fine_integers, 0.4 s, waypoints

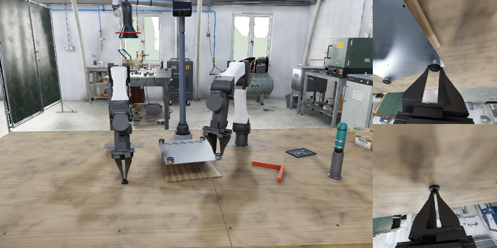R 464 -231 19, 54 9 -84, -15 99 1, 7. L 431 123 103, 28 -14 -95, 48 88 1, 26. Camera 1451 -45 502, -96 4 -27, 4 100 0
46434,-23133,1950,-1911,25583,717,740,43104,12293,10320,7056,27359,-1011,2558

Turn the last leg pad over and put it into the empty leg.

46426,-23137,1955,-1914,25601,727,360,43281,12174,10318,7071,27250,-1065,2378
